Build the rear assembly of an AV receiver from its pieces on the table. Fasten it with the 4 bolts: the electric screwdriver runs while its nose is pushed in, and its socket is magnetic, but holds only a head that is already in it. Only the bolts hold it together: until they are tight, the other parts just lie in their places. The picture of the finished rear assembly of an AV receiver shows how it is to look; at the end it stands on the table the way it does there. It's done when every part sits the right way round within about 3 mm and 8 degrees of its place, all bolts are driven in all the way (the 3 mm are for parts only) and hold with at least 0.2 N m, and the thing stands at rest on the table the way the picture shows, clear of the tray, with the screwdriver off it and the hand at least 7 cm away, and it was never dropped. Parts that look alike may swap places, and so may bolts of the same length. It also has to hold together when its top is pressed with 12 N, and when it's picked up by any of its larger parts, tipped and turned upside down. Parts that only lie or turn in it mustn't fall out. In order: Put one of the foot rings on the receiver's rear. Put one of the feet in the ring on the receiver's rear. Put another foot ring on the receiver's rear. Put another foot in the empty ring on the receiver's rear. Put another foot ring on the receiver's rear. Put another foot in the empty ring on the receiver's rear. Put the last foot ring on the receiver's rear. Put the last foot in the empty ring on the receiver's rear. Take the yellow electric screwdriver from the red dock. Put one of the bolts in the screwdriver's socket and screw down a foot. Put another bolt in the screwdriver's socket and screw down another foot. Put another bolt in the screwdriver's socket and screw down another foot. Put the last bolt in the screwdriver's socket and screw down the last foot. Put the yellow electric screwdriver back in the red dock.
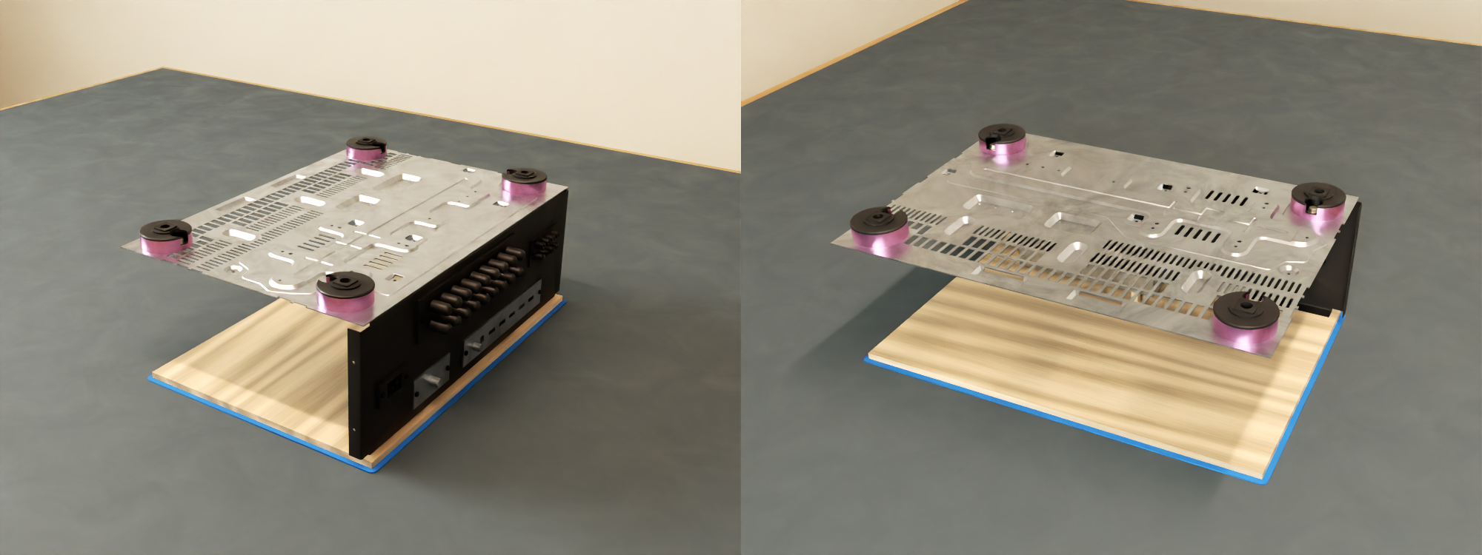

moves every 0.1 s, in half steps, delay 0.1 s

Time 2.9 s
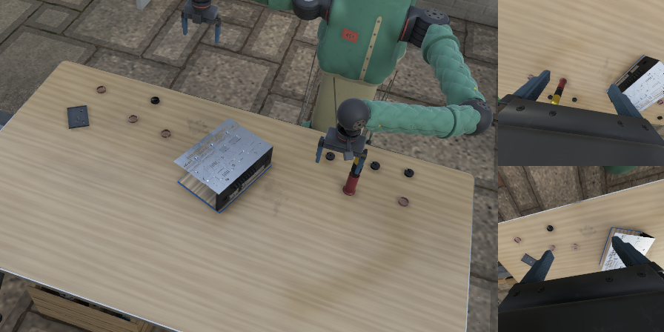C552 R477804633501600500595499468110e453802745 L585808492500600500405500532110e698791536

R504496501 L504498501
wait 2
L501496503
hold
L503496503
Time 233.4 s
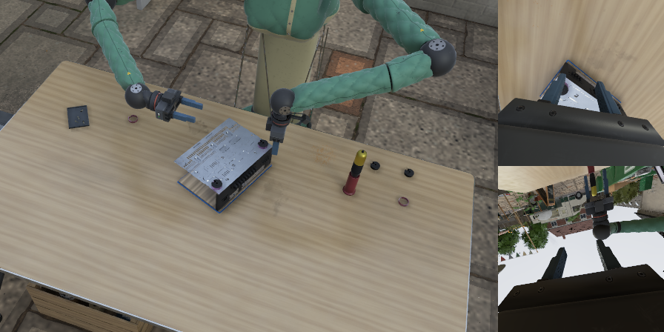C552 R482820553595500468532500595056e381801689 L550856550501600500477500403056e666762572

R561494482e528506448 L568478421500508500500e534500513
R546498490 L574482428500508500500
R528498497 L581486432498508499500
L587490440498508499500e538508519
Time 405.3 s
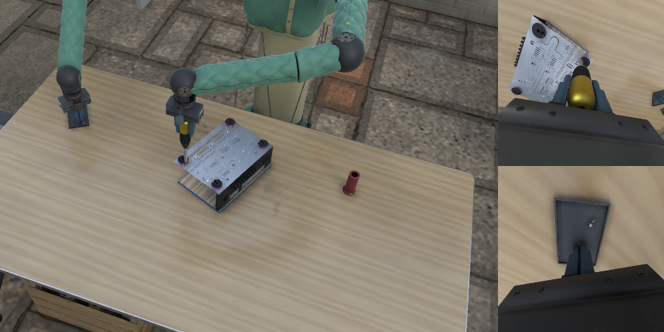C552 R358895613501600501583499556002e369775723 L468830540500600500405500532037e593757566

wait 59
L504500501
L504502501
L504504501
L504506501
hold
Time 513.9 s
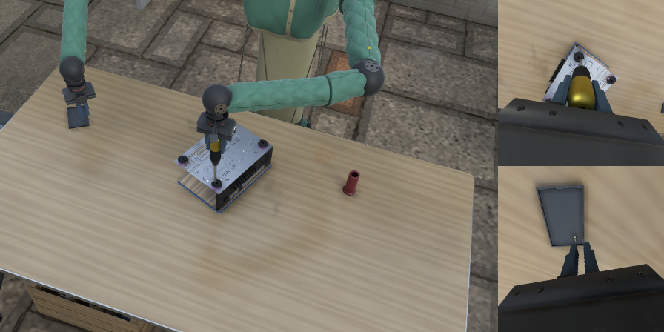C552 R365884610504600497592498540012e369774728 L494825518500600499405501531037e613779563

R490524505505514504500
R496520507502504501500
R501504503
hold
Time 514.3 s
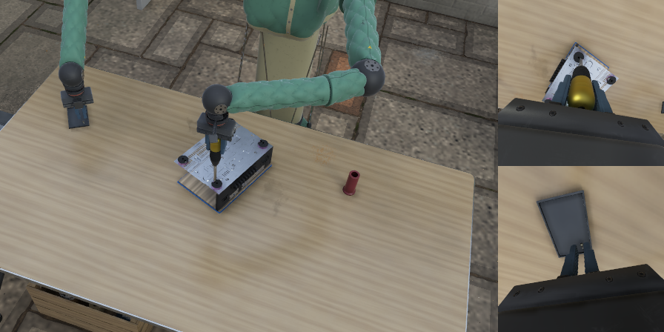C552 R362889610501600501596499529012e369774724 L494825518500600499405501532037e613778563

hold
hold
hold
hold
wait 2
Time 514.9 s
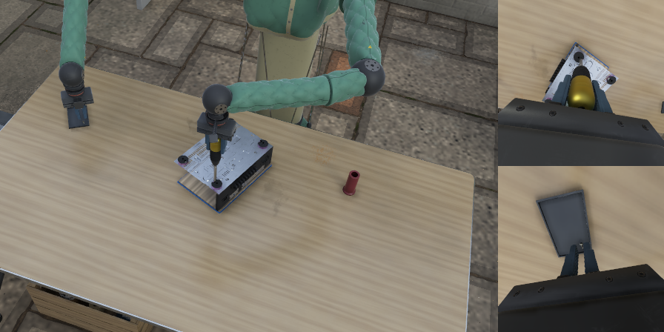C552 R362889610501600501596499530012e369774724 L494825518500600499405501531037e613778563

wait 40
R503500503500498500500
R503504503500496500500
R501508503499496502500
R501508503499496502500
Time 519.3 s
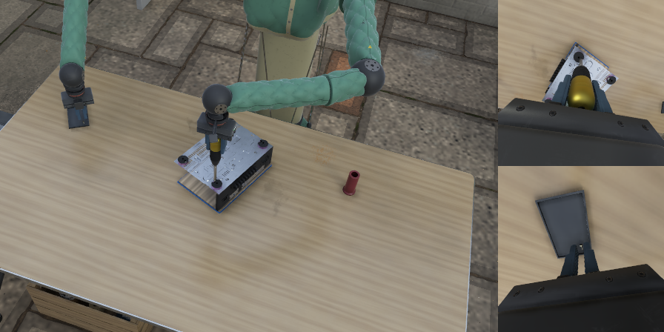C552 R362890610501600501595499531012e369774724 L494825518500600499405501531037e613778563

R503508503500494500500
R503506503498494499500
R501506503
R501506503
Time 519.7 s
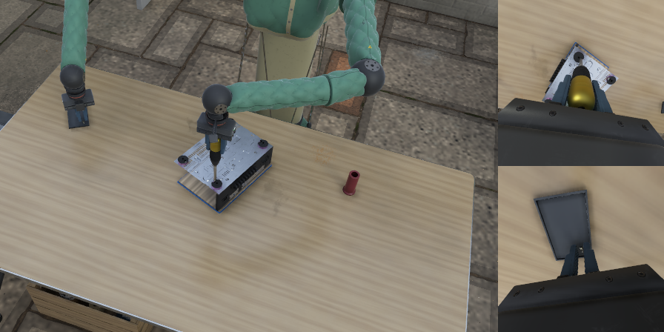C552 R362892611501600500594499535012e369775723 L494825518500600499405501532037e613778563

R502506501
R502506501
R502504501
R502502501
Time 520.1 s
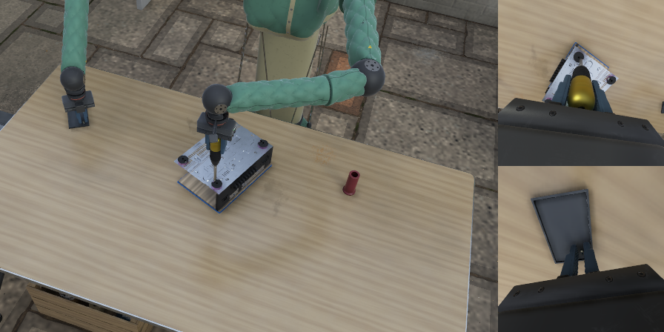C552 R362895611501600500594499535012e369776723 L494825518500600499405501531037e613778563

R504496501
hold
R502496501
hold
hold
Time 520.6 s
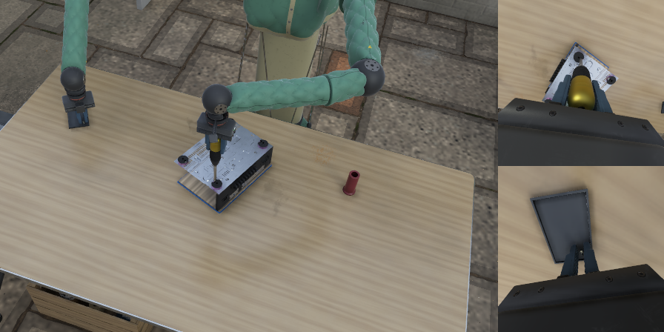C552 R362895611501600500594499535012e369776722 L494825518500600499405501531037e613778563

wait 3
R504494501
R504492501500500500497
hold
hold
R502496501500500500497
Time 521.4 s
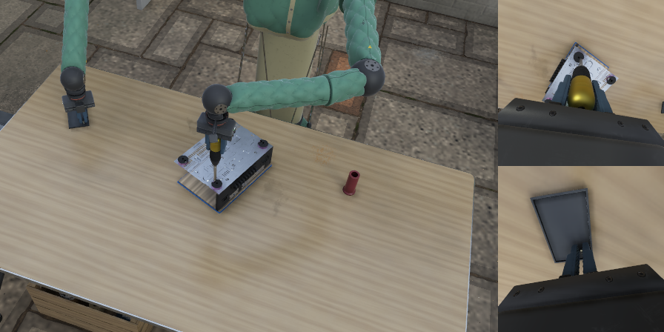C552 R362894611501600500594499535008e369776723 L494825518500600499405501531037e613778563

hold
hold
R501494504
R494494511
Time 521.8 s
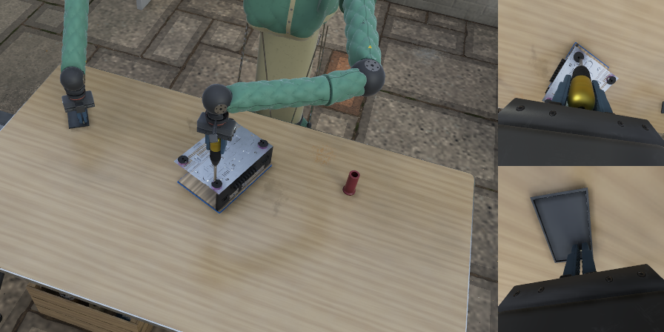C552 R362894610501600500594499535006e369776722 L494825518500600499405501531037e613778563

R494494513499500502506
hold
R501496503
hold
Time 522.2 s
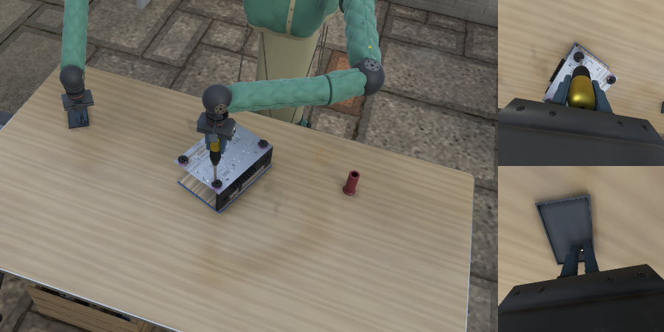C552 R361894612500600500594500535012e369776724 L494825518500600499405501531037e613778563

hold
hold
hold
hold
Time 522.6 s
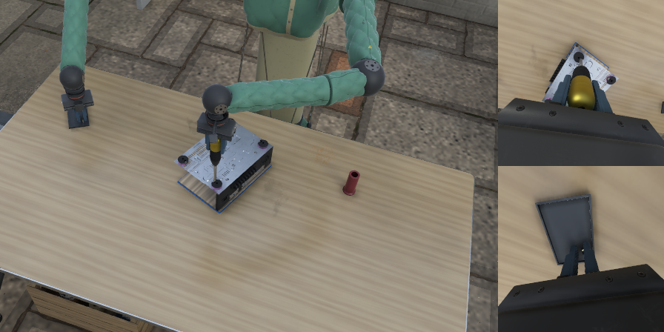C552 R361894612500600500594500535012e369776724 L494825518500600499405501531037e613778563

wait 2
R504496495
R507496485
R508496482
R509498486
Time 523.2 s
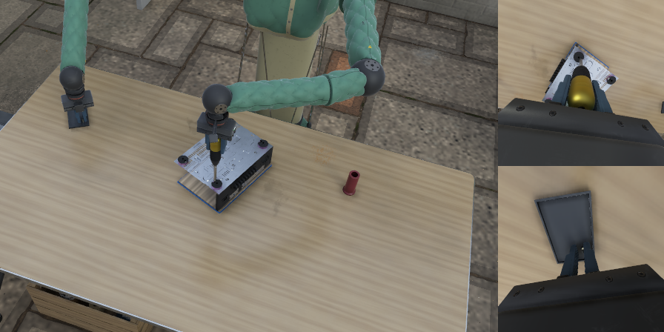C552 R361894610500600500594500535012e369776723 L494825518500600499405501531037e613778563

R507498492
hold
hold
R501496503500500500497
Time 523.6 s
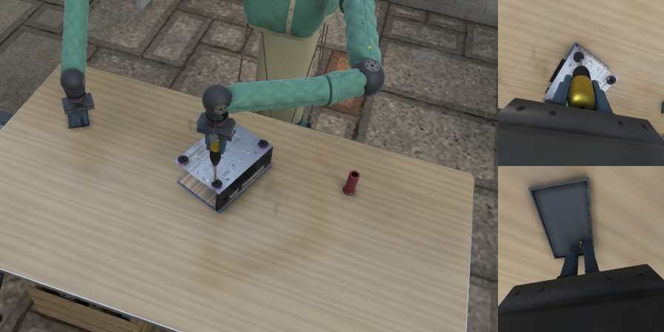C552 R362894608500600500594500535012e369777720 L494825518500600499405501532037e613778563

hold
R501496503500500500497
hold
hold
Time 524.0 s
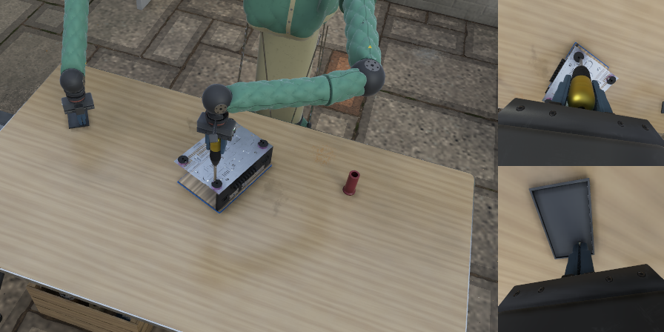C552 R362895608500600500594500535002e370777720 L494825518500600499405501531037e613778563

hold
hold
R504496501
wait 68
L501498503
L501502504
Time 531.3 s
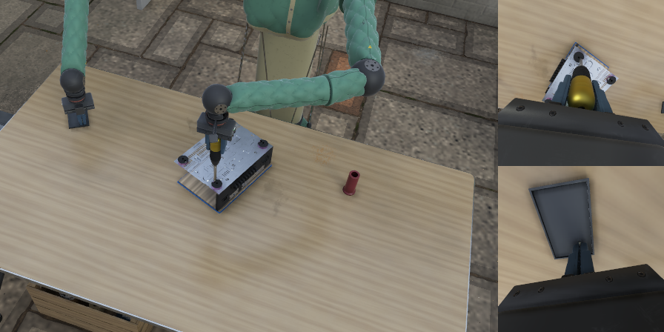C552 R362895608500600500594500535002e370777720 L494825518500600499405501531037e613778563

L500506506
L501506504
L501502503
L502498501
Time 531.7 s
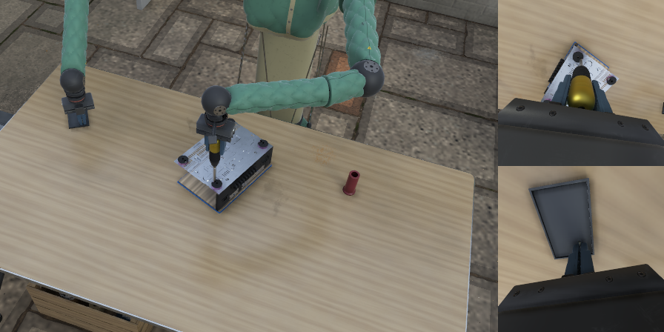C552 R362895608500600500594500535002e370777720 L493827519500600499405501531037e613779563

L504496501
hold
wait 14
L501496503
L501498503
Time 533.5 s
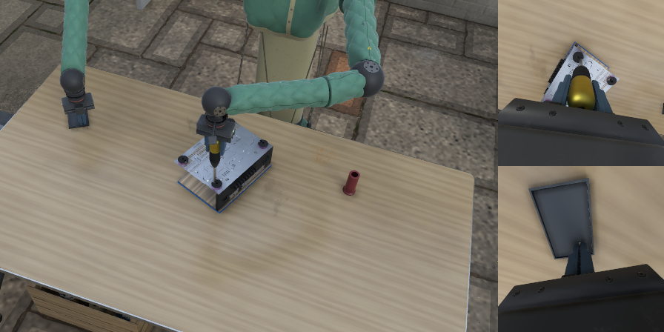C552 R362895608500600500594500535002e370777720 L494828518500600499405501531037e613779563

L502498501
L502498501
L502498501
L503498503
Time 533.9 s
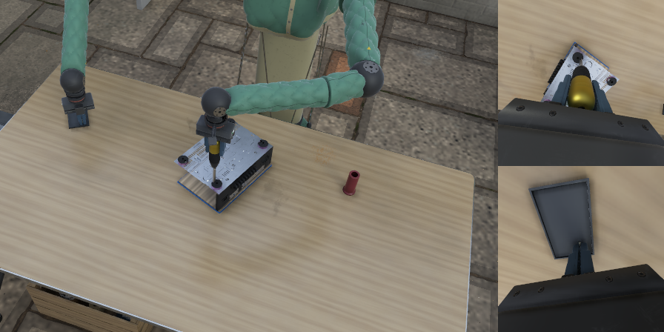C552 R362895608500600500594500535002e370777720 L493828518500600499405501531037e613779563

hold
L503498503
hold
L504498501
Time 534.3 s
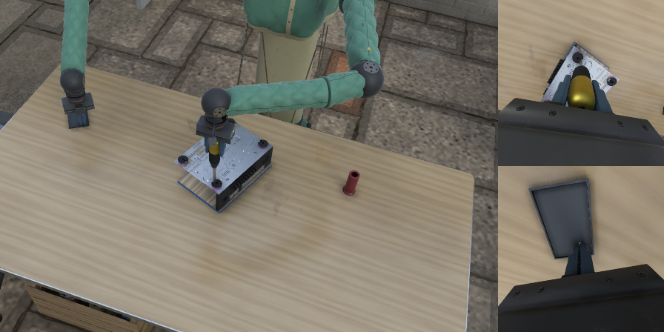C552 R362895608500600500594500535002e370777720 L493829519500600499405501532037e613780564

hold
L504498501
L501498503
L502500501
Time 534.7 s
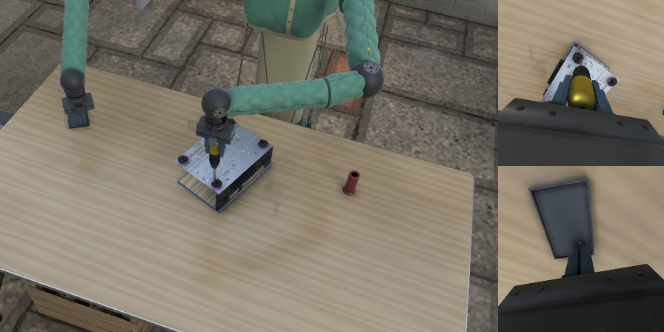C552 R362895608500600500594500535002e370777720 L493830518500600499405501531037e613780564

hold
L503494503
hold
hold
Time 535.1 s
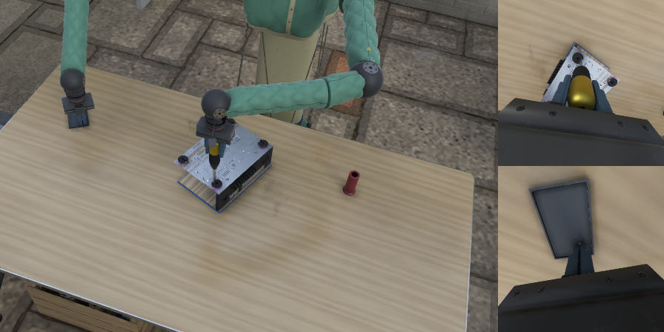C552 R362895608500600500594500535002e370777720 L493830518501600499405501531037e613780564

hold
hold
hold
hold
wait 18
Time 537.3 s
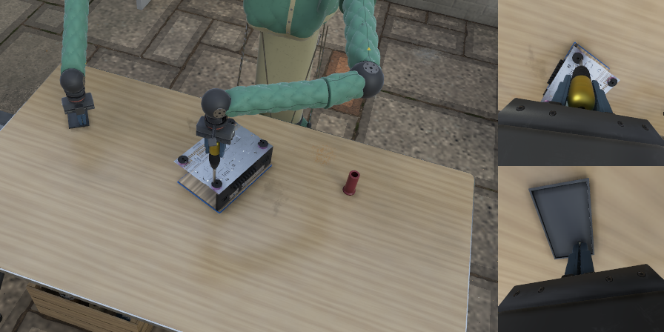C552 R362895608500600500594500535002e370777720 L493830519500600499405501531037e613780564

hold
hold
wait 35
L502500501
L502504501
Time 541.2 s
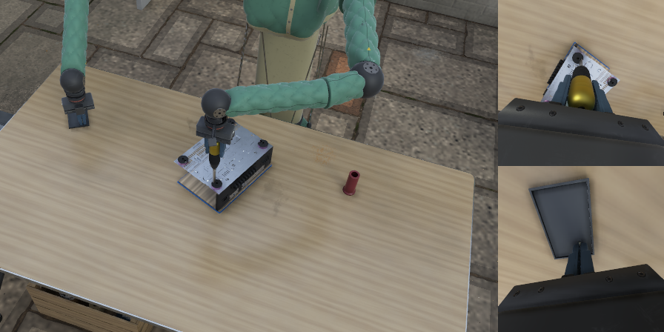C552 R362895608500600500594500535002e370777720 L493830518500600499405501531037e613780564

L503510503
hold
L502506501
L502506501
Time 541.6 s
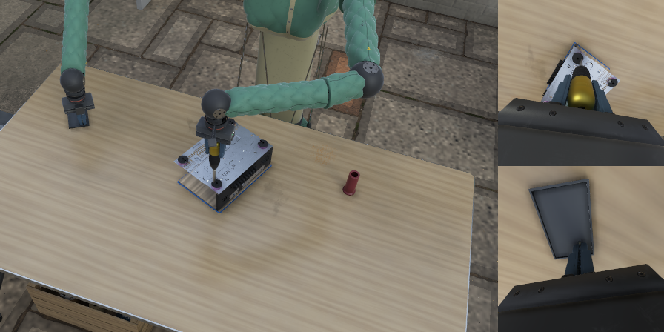C552 R362895608500600500594500535002e370777720 L493831519500600499405501531037e613781564

hold
L503508503
hold
hold
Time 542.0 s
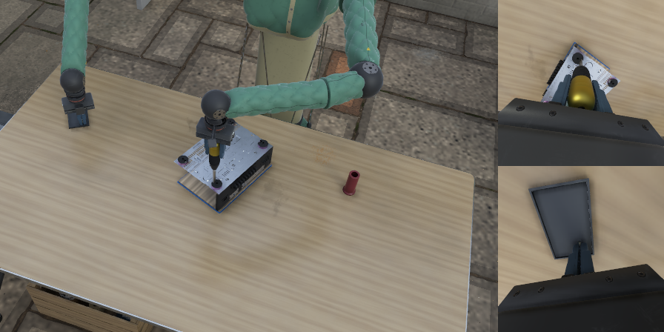C552 R362895608500600500594500535002e370777720 L493831518501600499405501531037e613781564

hold
L501508503
hold
hold
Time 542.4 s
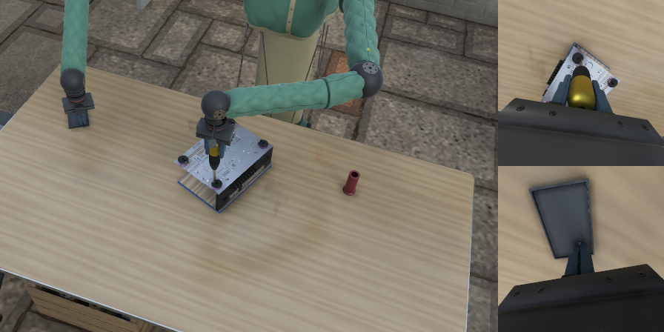C552 R362895608500600500594500535002e370777720 L493831518501600499405501531037e612781564

hold
hold
hold
hold
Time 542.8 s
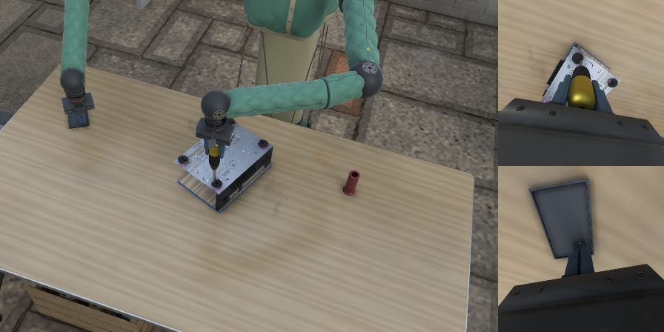C552 R362895608500600500594500535002e370777720 L493831518501600499405501531037e612781564

L503506503
hold
hold
L503508503
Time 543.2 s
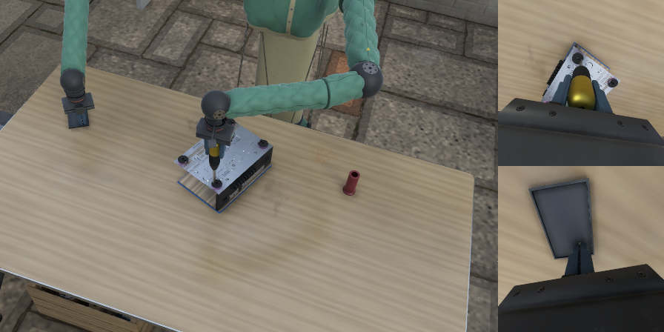C552 R362895608500600500594500535002e370777720 L493831518501600499405501531037e613781564

hold
hold
hold
hold
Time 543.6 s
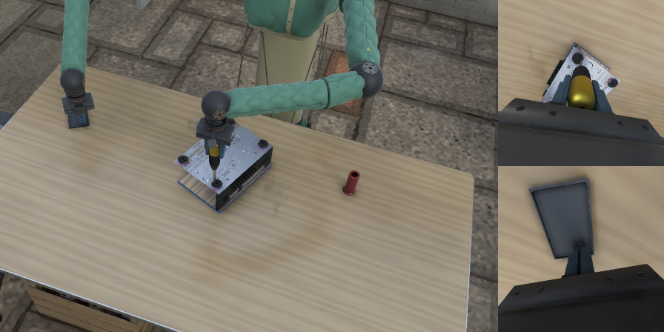C552 R362895608500600500594500535002e370777720 L493831518501600499405501531037e613781564

L501508503
hold
L503508503
hold
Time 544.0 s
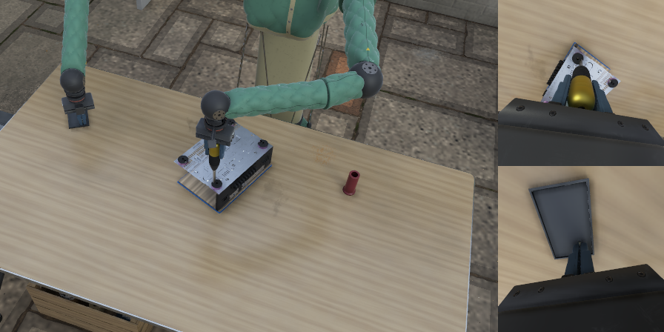C552 R362895608500600500594500535002e370777720 L493832518501600499405501531037e612781564

hold
hold
hold
L501508503
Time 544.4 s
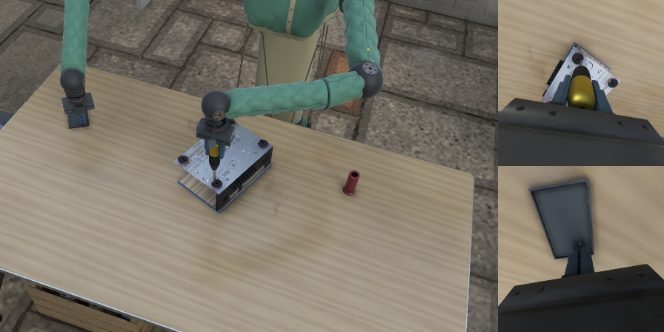C552 R362895608500600500594500535002e370777720 L493832518501600499405501531037e613781564

hold
L503508503
hold
hold
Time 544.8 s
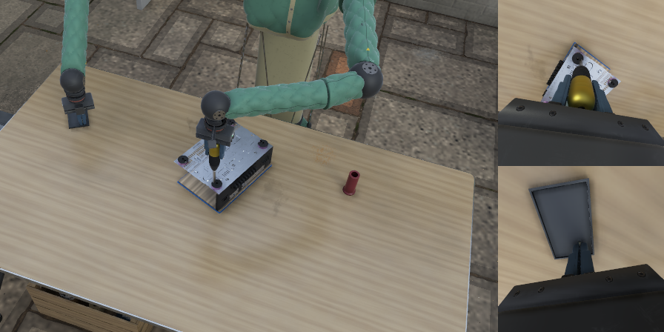C552 R362895608500600500594500535002e370777720 L493832518501600499405501531037e612781564

hold
hold
L501508503
hold
